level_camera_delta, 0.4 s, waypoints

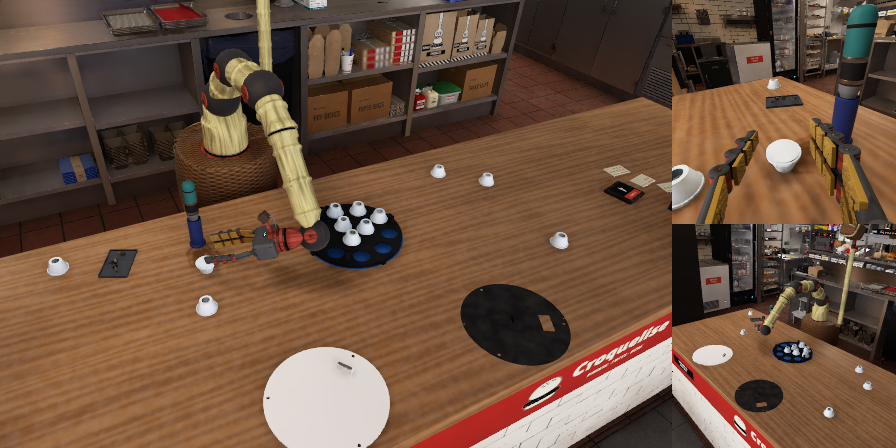R -296 912 1060, -96 26 6, 6 0 100, 68. Base. Camera 988, 2 61 79, 100 -3 0

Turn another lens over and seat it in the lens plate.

R482538501500497502500
